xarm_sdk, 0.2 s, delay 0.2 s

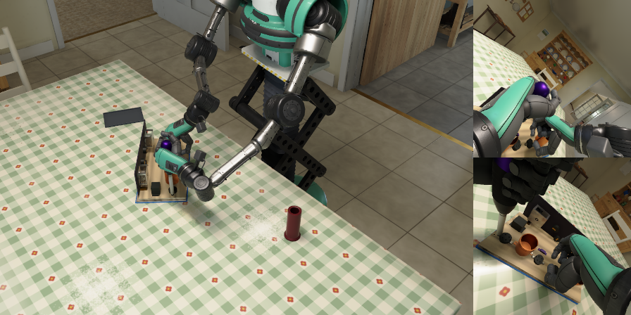R 468 80 65, 0 0 -100, 87 -50 0, 4, tips 18 33 107, 18 61 108, 6 43 74, -10 40 66, -21 39 60. L 514 136 199, -51 -86 8, -86 49 -14, 0, tips 35 -64 102, 20 -38 69, 5 -36 68, -9 -32 64, -22 -30 62. Base. Camera 989 1219 1069, -43 -64 -63, -83 56 -1
right.set_servo_cartesian([467.9, 80.2, 65.5, 179.8, -0.2, 60.0])
right.set_gripper_position(35)
right.move_thumb(17.7, 33.1, 106.7)
right.move_index(18.2, 60.9, 108.4)
right.move_middle(5.8, 43.2, 74.0)
right.move_ring(-9.6, 40.0, 65.7)
right.move_little(-21.0, 38.9, 59.6)
left.set_servo_cartesian([513.7, 135.6, 199.4, -59.5, -80.9, 119.3])
left.set_gripper_position(0)
left.move_thumb(35.4, -64.1, 102.4)
left.move_index(20.0, -37.6, 68.6)
left.move_middle(5.3, -36.1, 68.5)
left.move_ring(-8.9, -31.7, 64.0)
left.move_little(-21.6, -30.2, 61.9)
base.move(0.0, 0.0, 0.0)

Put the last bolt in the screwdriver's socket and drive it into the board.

right.set_servo_cartesian([468.9, 80.5, 65.1, 179.9, -0.1, 60.0])
right.set_gripper_position(37)
right.move_index(18.1, 60.8, 108.4)
right.move_middle(5.7, 43.2, 74.0)
right.move_little(-20.9, 38.9, 59.7)
left.set_servo_cartesian([513.0, 136.2, 195.3, -55.9, -80.6, 115.6])
left.move_thumb(34.2, -64.9, 102.0)
left.move_index(21.0, -45.6, 54.6)
left.move_middle(5.4, -43.1, 58.0)
left.move_ring(-10.3, -41.6, 55.9)
left.move_little(-20.6, -39.2, 47.9)
